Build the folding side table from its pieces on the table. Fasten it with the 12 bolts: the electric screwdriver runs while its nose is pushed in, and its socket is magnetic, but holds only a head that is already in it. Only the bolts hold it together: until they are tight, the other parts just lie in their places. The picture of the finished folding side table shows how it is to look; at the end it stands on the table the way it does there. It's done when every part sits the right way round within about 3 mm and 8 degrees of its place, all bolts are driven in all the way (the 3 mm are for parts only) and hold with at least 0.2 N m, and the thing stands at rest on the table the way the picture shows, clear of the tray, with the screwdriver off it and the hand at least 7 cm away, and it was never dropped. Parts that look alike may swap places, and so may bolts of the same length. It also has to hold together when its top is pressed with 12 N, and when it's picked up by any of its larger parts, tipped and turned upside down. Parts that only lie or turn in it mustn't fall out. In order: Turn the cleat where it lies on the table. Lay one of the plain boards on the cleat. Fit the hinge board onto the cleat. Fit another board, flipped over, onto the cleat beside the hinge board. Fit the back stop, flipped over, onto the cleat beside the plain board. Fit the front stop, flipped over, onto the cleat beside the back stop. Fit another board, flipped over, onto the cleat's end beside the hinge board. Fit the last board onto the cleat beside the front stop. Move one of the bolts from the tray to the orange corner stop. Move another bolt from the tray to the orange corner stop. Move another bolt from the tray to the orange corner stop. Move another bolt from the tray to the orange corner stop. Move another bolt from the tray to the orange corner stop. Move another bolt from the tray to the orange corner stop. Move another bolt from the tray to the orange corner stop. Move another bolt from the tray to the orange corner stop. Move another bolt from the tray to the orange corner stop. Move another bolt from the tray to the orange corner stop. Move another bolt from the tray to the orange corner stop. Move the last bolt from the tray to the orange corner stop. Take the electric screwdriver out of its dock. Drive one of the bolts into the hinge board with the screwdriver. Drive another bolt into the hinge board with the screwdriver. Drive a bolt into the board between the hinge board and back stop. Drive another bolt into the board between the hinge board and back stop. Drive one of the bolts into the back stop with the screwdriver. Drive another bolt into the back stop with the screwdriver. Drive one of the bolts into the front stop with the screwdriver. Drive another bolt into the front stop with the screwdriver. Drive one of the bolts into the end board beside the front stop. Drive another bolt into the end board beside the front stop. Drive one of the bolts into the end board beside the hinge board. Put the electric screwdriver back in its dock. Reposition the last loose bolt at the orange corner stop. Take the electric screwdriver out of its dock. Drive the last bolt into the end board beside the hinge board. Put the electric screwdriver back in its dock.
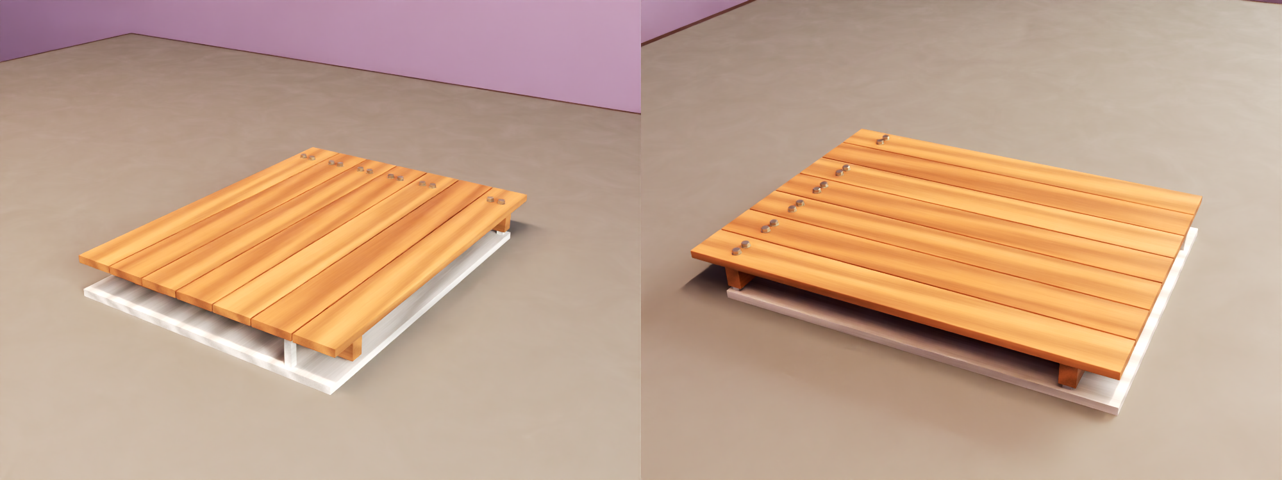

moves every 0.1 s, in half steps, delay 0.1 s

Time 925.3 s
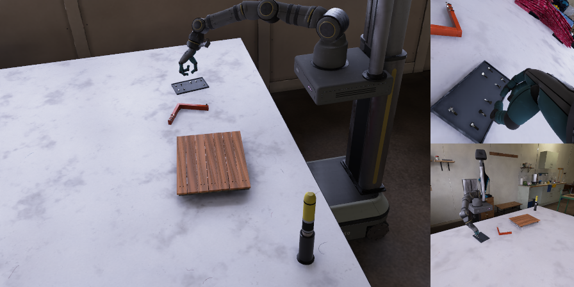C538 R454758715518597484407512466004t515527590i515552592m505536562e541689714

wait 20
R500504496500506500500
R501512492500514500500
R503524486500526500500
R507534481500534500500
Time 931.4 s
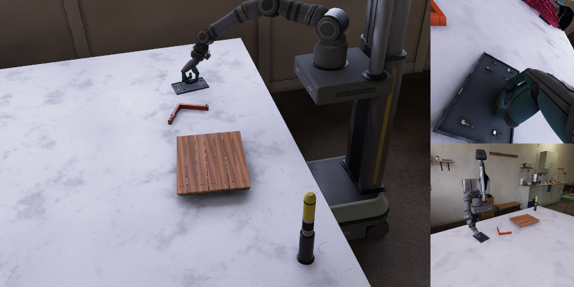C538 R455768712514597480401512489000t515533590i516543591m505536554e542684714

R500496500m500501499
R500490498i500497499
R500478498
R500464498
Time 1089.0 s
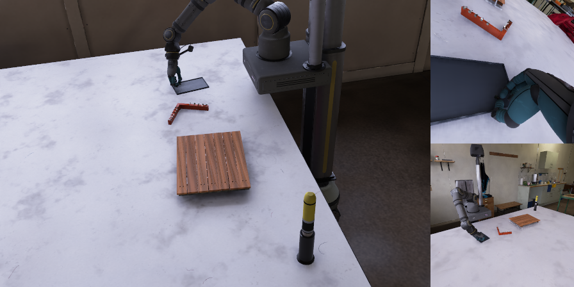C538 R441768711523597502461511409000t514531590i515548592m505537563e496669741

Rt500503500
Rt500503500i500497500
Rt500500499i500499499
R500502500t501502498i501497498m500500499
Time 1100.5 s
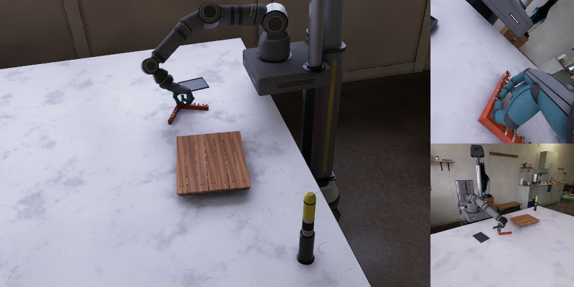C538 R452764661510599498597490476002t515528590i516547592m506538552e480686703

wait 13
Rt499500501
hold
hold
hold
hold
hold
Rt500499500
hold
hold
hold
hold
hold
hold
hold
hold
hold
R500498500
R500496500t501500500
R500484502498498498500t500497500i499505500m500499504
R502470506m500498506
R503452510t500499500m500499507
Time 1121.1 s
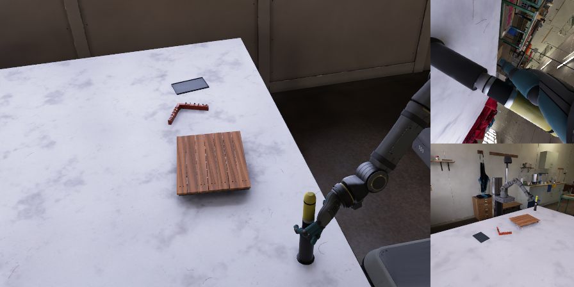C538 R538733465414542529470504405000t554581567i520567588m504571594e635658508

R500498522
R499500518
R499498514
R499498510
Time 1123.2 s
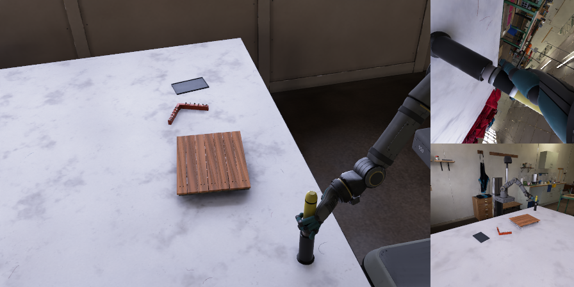C538 R538733468414542529470504405000t554581567i519562585m504549578e635657510

Rt499500500i500494497m500498497
Ri500494496m500497495
Ri500493495m500496495
Rt499500500m500497495
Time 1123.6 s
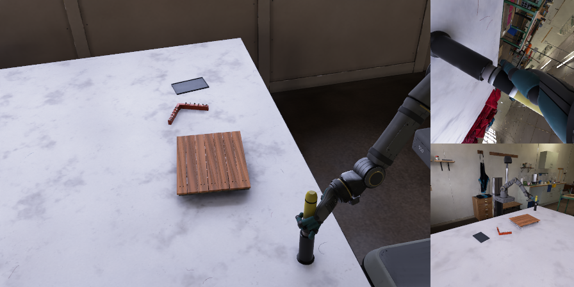C538 R538733468414542529470504405000t553581567i519556583m504547576e635657510

Ri500494495m500497495
R502496504t502499500m500497495
R502492504m500497495
R503484508i500495495m500497494
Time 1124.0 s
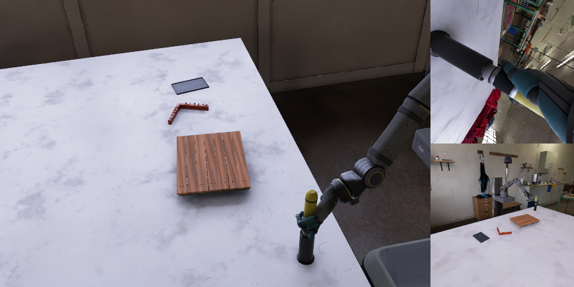C538 R538733468414542529470503405000t553581566i519554582m504544575e635657510

R503476512
R501468516i500495495m500498494
R497464518m500498494
R497454516i500496495m500498494
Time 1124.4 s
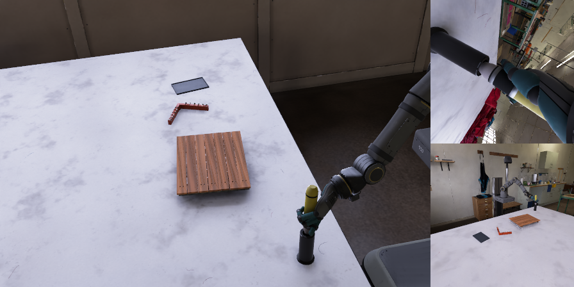C538 R538730470414542529470504405000t553581566i519550581m504541573e636654511

R495442514i500496495m500498494
R497430512m500498494
R499422510i499496495m500498494
R501414508i499496495m500498494
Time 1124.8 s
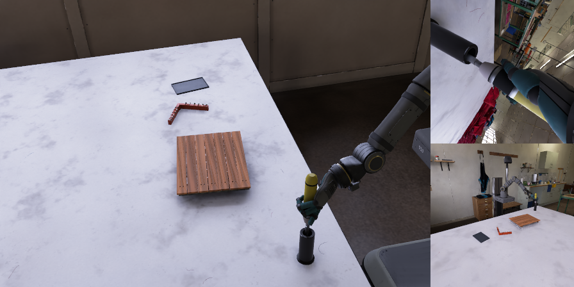C538 R537720471414542529470503405000t553582565i519548580m504538572e639650514

R500410506i500496495m500498494
R501408508i500496495m500499493
R498410506i500496495m500499493
R500422506i500496495m500499493
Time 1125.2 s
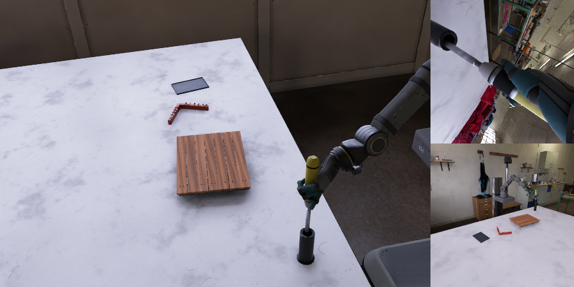C538 R537709472414542529470503405000t553582565i518546579m504536571e643646515

R500440504i501496495m500499493
R500462502
Ri500496495m500499493
Ri500496494m500499493
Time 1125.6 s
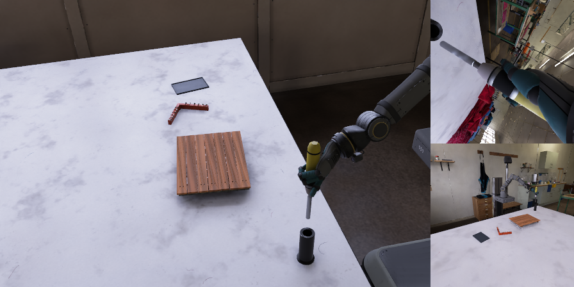C538 R537700472414542529470504405000t554581566i518543579m504534569e647643516

Rm500500493
Ri500497494m500500492
Ri500497494m500500492
Ri500497494
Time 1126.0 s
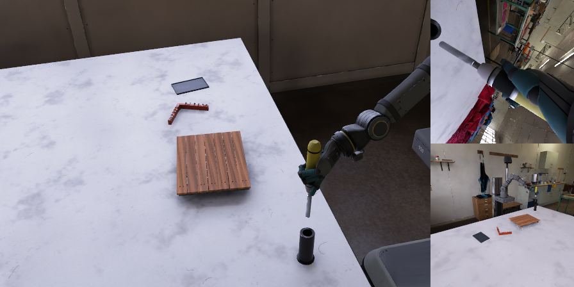C538 R537699472414542529470504405000t554581566i518541577m505532568e647642516

Ri500497494m500500492
Ri500497494
Ri500497494
Ri500497494m500500492
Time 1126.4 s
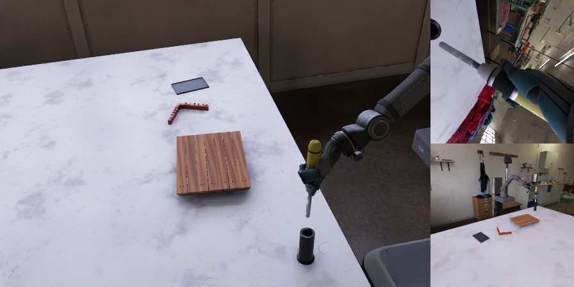C538 R537699472414542529470504405000t554581566i518539577m505531567e647642516

hold
Ri500497493m499501492
Rm499501492
Ri500497493
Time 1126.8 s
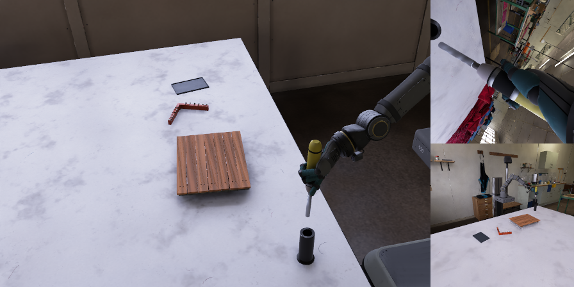C538 R537699472414542529470504405000t553581566i518538576m505530565e647642516

Rm500501492
Rm500501492
Ri500497493m500501492
Rm500501491
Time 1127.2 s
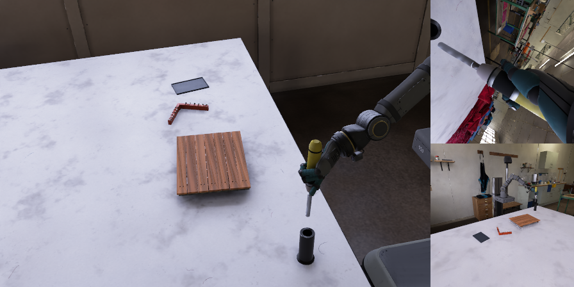C538 R537699472414542529470504405000t553581566i518536575m505528564e647642516

hold
Ri500498493
Ri500498493m499502491
hold
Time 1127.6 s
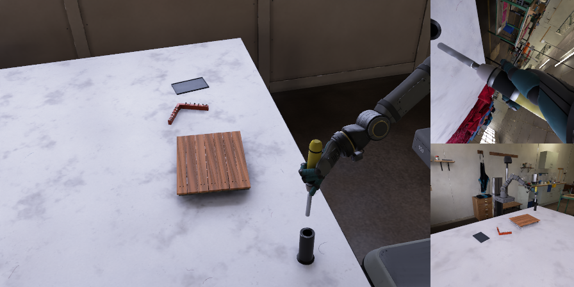C538 R537699472414542529470504405000t553581566i518535575m505527563e647642516

Ri500498493
hold
Rm500502491
Ri500498493
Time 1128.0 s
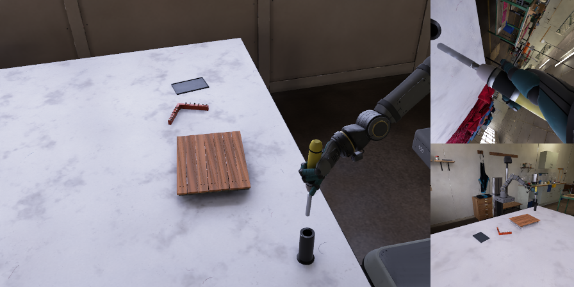C538 R537699472414542529470504405000t554581566i518534574m505527563e647642516

hold
hold
Ri500498492m499502491
hold
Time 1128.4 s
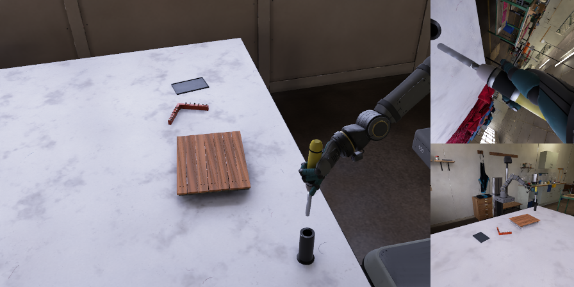C538 R537699472414542529470504405000t554581566i518534574m505526562e647642516

hold
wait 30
R500490502
R502480500
R500468500
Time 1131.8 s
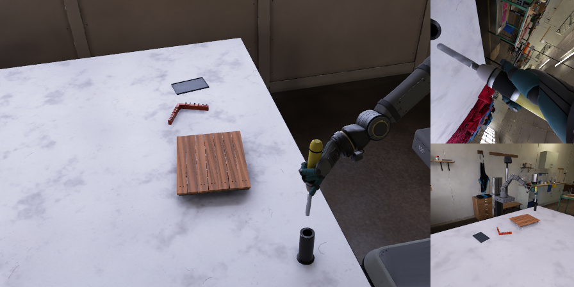C538 R537699472414542529470504405000t554581566i518533573m505526562e648642516

R500460502
R500462502
R500466502
Ri500498492
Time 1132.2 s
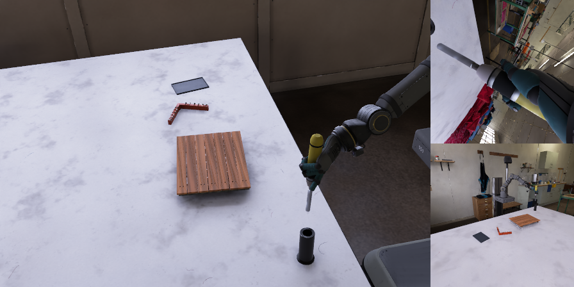C538 R537694472414542529470504405000t554581566i518533573m505526562e650641516

hold
hold
hold
hold
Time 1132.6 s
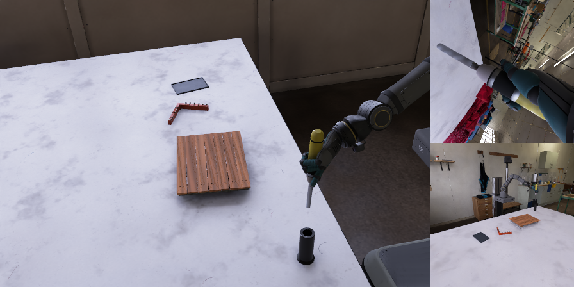C538 R537692472414542529470504405000t554581566i518533573m505526562e651641515

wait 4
B502498500
B506495500
R498498504 B511489500
B517483500
B524477500
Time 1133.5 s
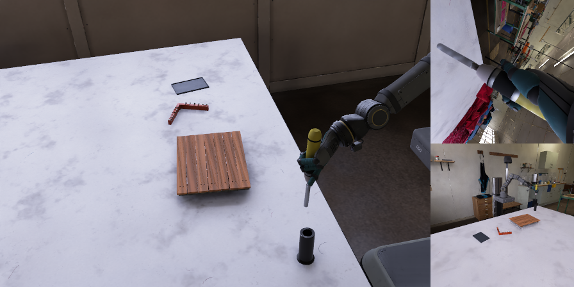C538 R535692473414542529470504405000t554581566i518533573m505526562e648641517

B530472500
B535467500
B539462500
B543458500
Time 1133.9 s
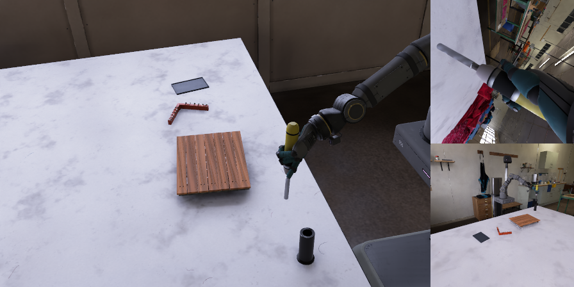C538 R520692483414542529470504405000t554581566i518533573m505526562e631641529

B547454500
B550451500
B552449500
B554448500
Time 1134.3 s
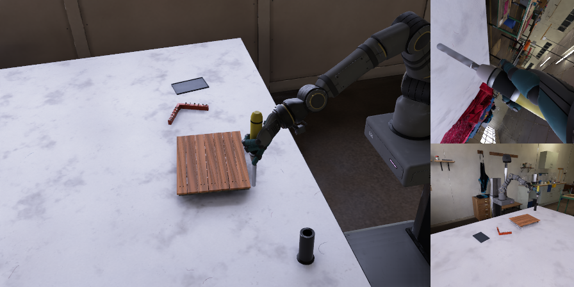C538 R501692496414542529470504405000t554581566i518533573m505526562e614641540

B556447500
B556446500
B555446500
B554447500
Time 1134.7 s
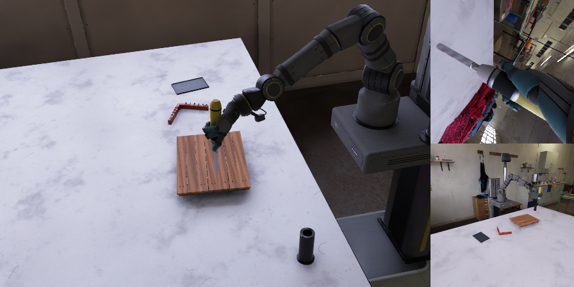C538 R472692515414542529470504405000t554581566i518533573m505526562e582641561

B553449500
B550452500
B547455500
B544458501
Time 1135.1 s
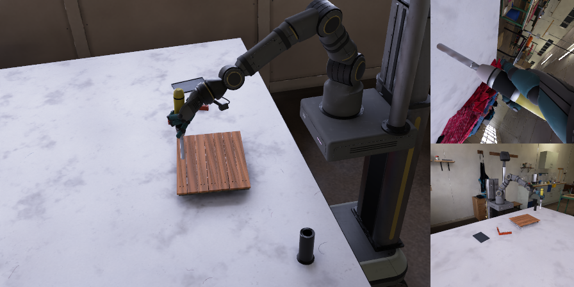C538 R450692530414542529470504405000t554581566i518533573m505526562e564641573

B540462501
B534467500
B529472500
B524477500
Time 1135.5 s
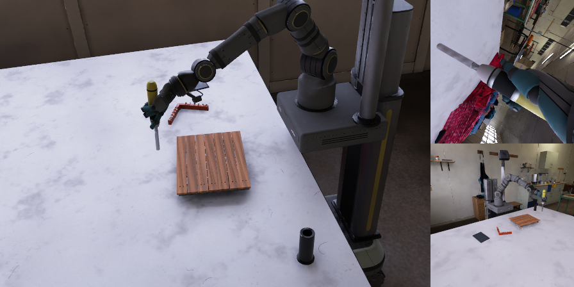C538 R430692543414542529470504405000t554581566i518533573m505526562e542641587

B518482500
B512488500
hold
hold
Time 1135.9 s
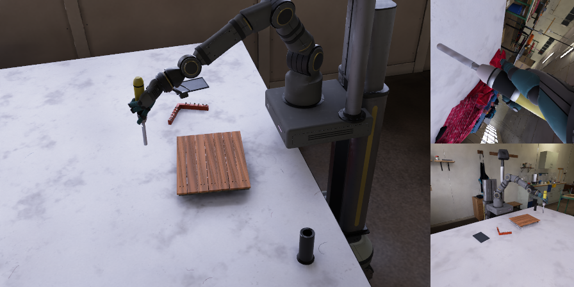C538 R422692548414542528470504405000t554581566i518533573m505526562e536641591

hold
hold
hold
hold
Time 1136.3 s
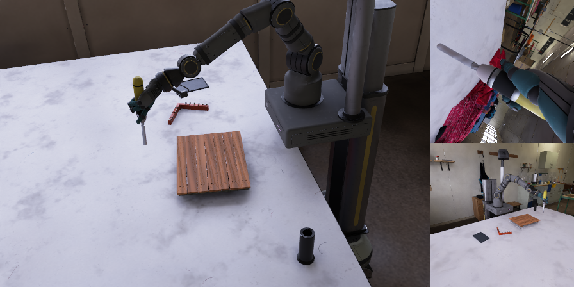C538 R422692548414542529470504405000t554581566i518533573m505526562e536641592

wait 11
R500498504
R505502514500504496500
R512508529499508492500
R522516553499516486500
R529524578497524480500
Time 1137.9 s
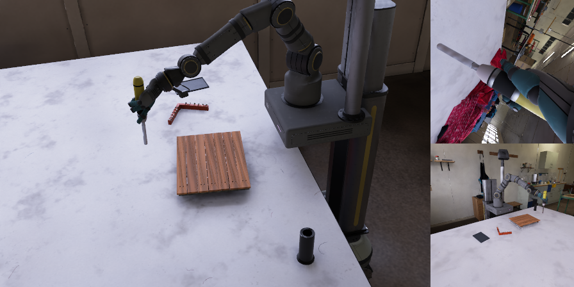C538 R423693549415543530469504405000t554581566i518533573m505526562e537641591

R535532600496530474500
R538538616494534470500
R540540624492536468500
R543542627490536469500
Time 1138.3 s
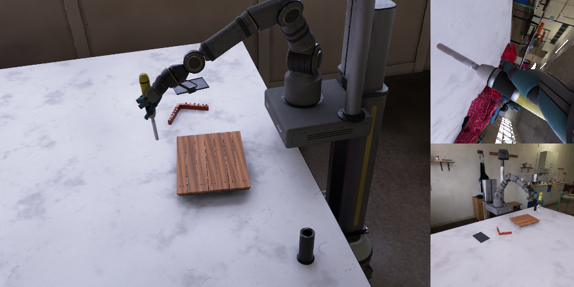C538 R429698565427554541455507411000t554581566i518533573m505526562e544639590

R545542629488536469500
R547540631488536469500
R545544631486536471500
R545546631484536471500m500502491
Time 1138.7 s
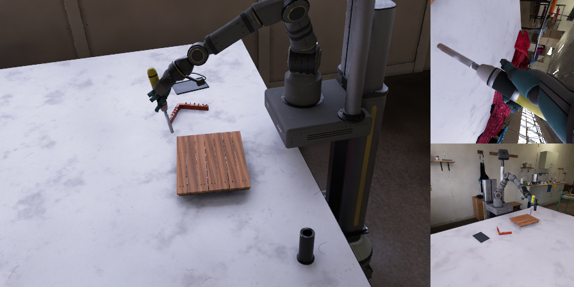C538 R437705584445567549441510420000t554581566i518533573m505526562e548637592

R545548631482536473500e498488528
R547548633480536473500
R547548631478536475500
R545548633476536478500
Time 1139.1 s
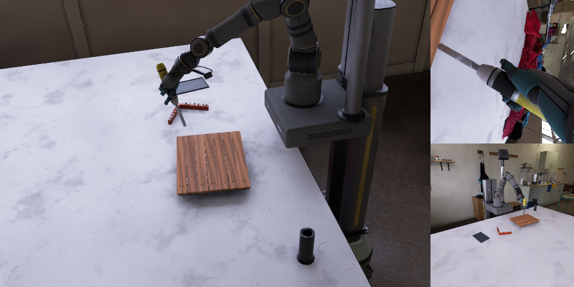C538 R445713604464578551429512431000t554581566i518533573m505525561e547634598

R543548631475534480500
R541546630475534482500
R543544629473534484500e475498548
R543544631473534488500
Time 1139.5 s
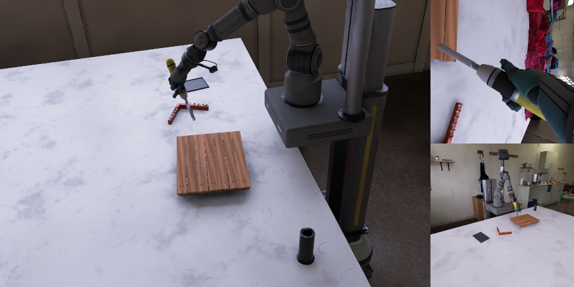C538 R452721624482587545418512444000t554581566i518533573m505525561e544633606

R545546631471534490500m499503491e464508535
R545546631469534492500
R545546629470532494500
R543544629470532496500i500498492
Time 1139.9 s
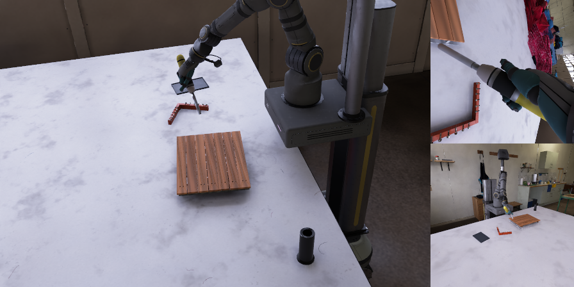C538 R460728644494594533410509458000t554581566i518533573m505525561e538634611

R545542629470534498500
R545542631470534500500
R549542633470534504500m500503491e428544555
R549542635470534506500
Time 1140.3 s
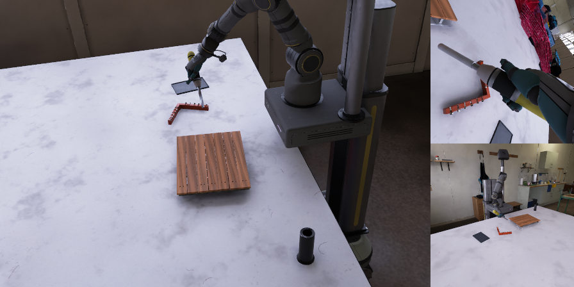C538 R466735661499598520404505471000t554581566i517532572m504525560e530638616

R551544635470534508500
R551544635473534510500m500503491
R551546631473534512500
R550548623475534514500
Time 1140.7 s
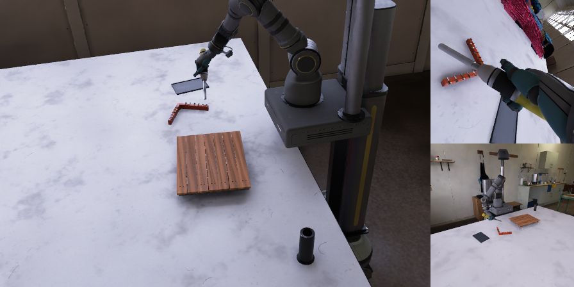C538 R474742683497600503400498491000t554581566i517532572m505525560e518649631

R543554601479528513500
R531560574485524511500m500503491
R517560539490514507500
R507556512i501498492
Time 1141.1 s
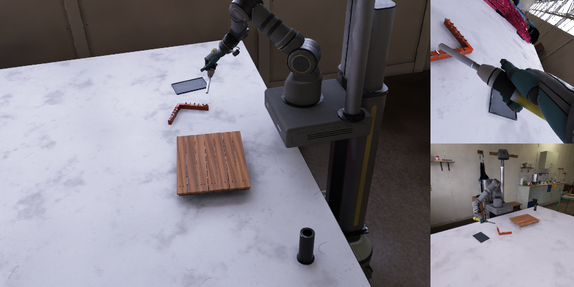C538 R480751698490599492401491506000t554581566i517531572m505524559e515658645

R502542496
R499528492
R500514494
hold
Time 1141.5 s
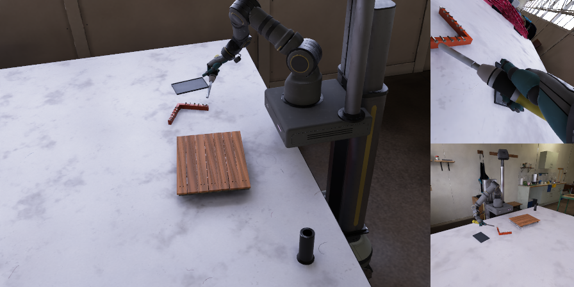C538 R481757699489599491401490509000t554581566i518531571m505524559e514661647

hold
hold
hold
Rm500503491
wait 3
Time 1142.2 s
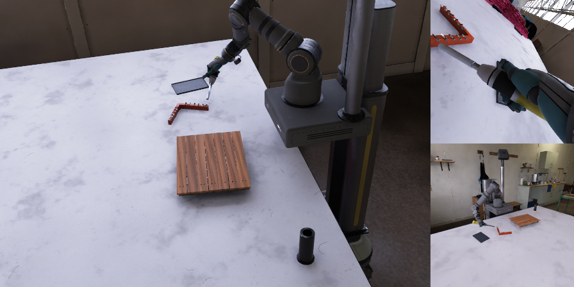C538 R481758698489599491401490509000t554581566i518531571m505524559e514661647

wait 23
R500498498
R502500494
R501500488
R503502484
R503502484
R501502484
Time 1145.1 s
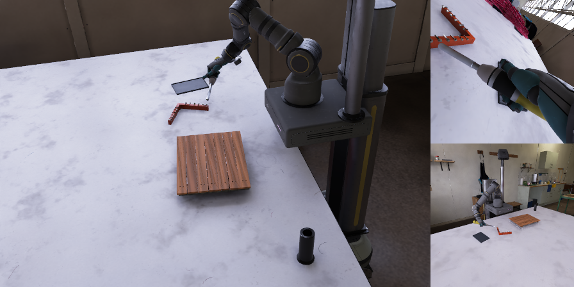C538 R481759697489599491401490509000t554581566i518531571m505524559e514661646

R499502484e493500488
R497502484
R497502484
R497500488
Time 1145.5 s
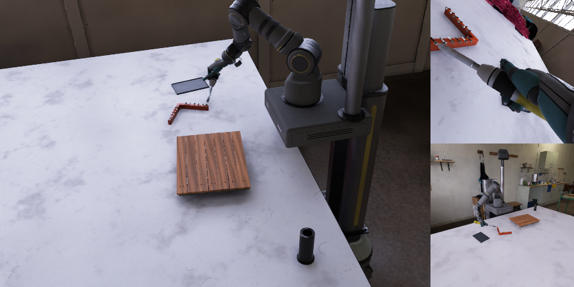C538 R481760695489599491401490509000t554581566i518531571m505524559e514661645

R499500490
R499498492
R500498494
hold
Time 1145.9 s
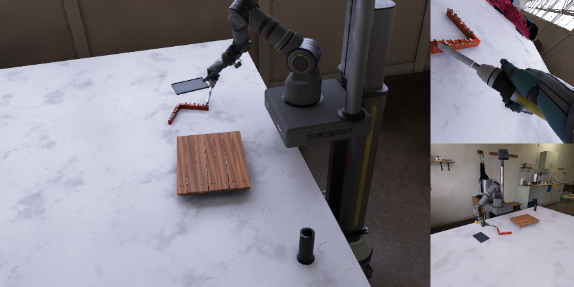C538 R481760693489599491401490509000t554581566i518531571m505524559e513660644

R498498496
hold
R498500496
R498500496
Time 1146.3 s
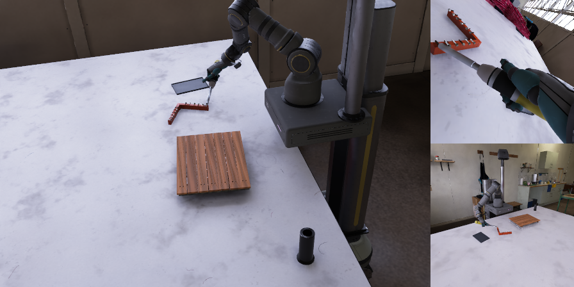C538 R481760692489599491401490509000t554581566i518531571m505524559e513660643

hold
R500498494
R500498500
hold
hold
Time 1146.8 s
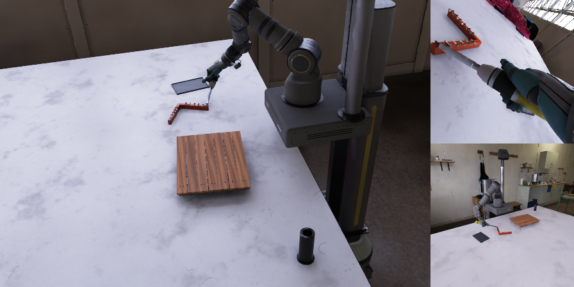C538 R480760692489599491401490509000t554581566i518531571m505524558e513660643

hold
R500496500
Ri500499492
hold
hold
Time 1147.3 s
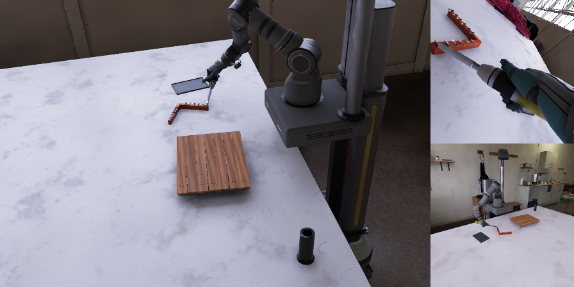C538 R480760692489599491401490509000t554581566i518531571m505524559e513660643

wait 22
R498500498500498500500
R500500498
R500502498
R498502500
